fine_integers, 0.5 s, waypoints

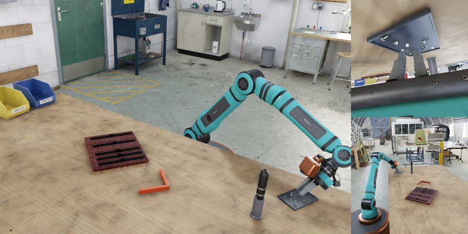R 462 716 32, 51 -51 -70, 70 71 -2, 16. Base. Camera 1671 808 858, -77 -47 -43, -54 84 5
46183,71569,3162,8903,22029,-3970,1625,0,0,0

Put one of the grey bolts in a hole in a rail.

46169,71555,1827,8958,21976,-3797,1633,0,-2,0
